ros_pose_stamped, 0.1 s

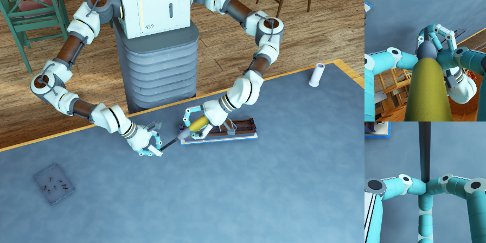R 522 -157 56, 15 56 -82, 74 -61 -29, 0, tips 0 -7 134, 7 4 134, -6 4 132. L 547 -44 159, -17 -73 -66, 97 -26 3, 24, tips 0 23 132, 16 -9 132, -16 -8 132. Base. Camera 1218 -331 986, -63 24 -73, 36 93 0
right_pose: {position: {x: 0.5218, y: -0.1570, z: 0.0559}, orientation: {x: -0.879, y: -0.369, z: -0.183, w: 0.239}}
right_gripper: {position: 0.0000}
right_thumb: {thumb_x: 0.0000, thumb_y: -0.0070, thumb_z: 0.1340}
right_index: {index_x: 0.0068, index_y: 0.0041, index_z: 0.1341}
right_middle: {middle_x: -0.0062, middle_y: 0.0040, middle_z: 0.1320}
left_pose: {position: {x: 0.5467, y: -0.0438, z: 0.1592}, orientation: {x: 0.727, y: 0.551, z: -0.316, w: 0.261}}
left_gripper: {position: 0.0239}
left_thumb: {thumb_x: 0.0000, thumb_y: 0.0228, thumb_z: 0.1321}
left_index: {index_x: 0.0165, index_y: -0.0087, index_z: 0.1324}
left_middle: {middle_x: -0.0164, middle_y: -0.0084, middle_z: 0.1321}
base: {forward: 0.0000, left: 0.0000, turn_left: 0.000}

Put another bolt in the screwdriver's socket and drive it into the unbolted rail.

right_pose: {position: {x: 0.5222, y: -0.1571, z: 0.0575}, orientation: {x: -0.879, y: -0.369, z: -0.184, w: 0.239}}
right_gripper: {position: 0.0006}
right_thumb: {thumb_x: 0.0000, thumb_y: -0.0018, thumb_z: 0.1304}
right_index: {index_x: -0.0002, index_y: -0.0010, index_z: 0.1281}
right_middle: {middle_x: -0.0030, middle_y: 0.0015, middle_z: 0.1296}
left_pose: {position: {x: 0.5458, y: -0.0447, z: 0.1603}, orientation: {x: 0.650, y: 0.643, z: -0.344, w: 0.214}}
left_gripper: {position: 0.0094}
left_thumb: {thumb_x: 0.0010, thumb_y: 0.0076, thumb_z: 0.1211}
left_index: {index_x: -0.0043, index_y: 0.0053, index_z: 0.1134}
left_middle: {middle_x: -0.0008, middle_y: -0.0009, middle_z: 0.1210}
base: {forward: 0.0000, left: -0.0001, turn_left: 0.000}
